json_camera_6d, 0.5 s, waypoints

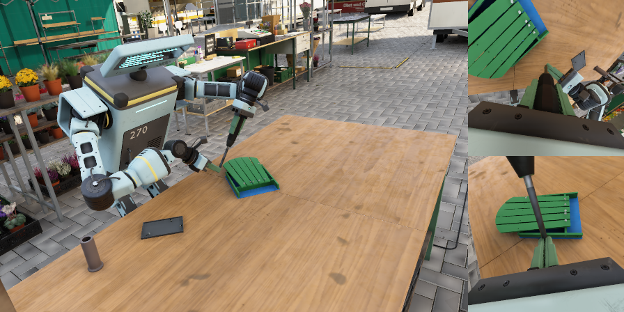R -69 53 1394, 72 38 58, 48 32 -81, 2. L 3 -99 1375, -37 92 14, -51 -7 -86, 33. Base. Camera 1484, -9 -91 -41
{"right": {"position": [-0.069, 0.053, 1.394], "rotation": [0.500, -0.865, -0.045, 0.485, 0.322, -0.813], "gripper": 0.002}, "left": {"position": [0.003, -0.099, 1.375], "rotation": [0.775, 0.394, -0.495, -0.510, -0.074, -0.857], "gripper": 0.033}, "base": [0.000, 0.000, 0.000]}

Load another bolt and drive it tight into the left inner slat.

{"right": {"position": [-0.068, 0.049, 1.394], "rotation": [0.493, -0.869, -0.049, 0.489, 0.323, -0.810], "gripper": 0.000}, "left": {"position": [0.002, -0.101, 1.376], "rotation": [0.775, 0.392, -0.496, -0.512, -0.071, -0.856], "gripper": 0.000}, "base": [0.000, 0.000, 0.000]}
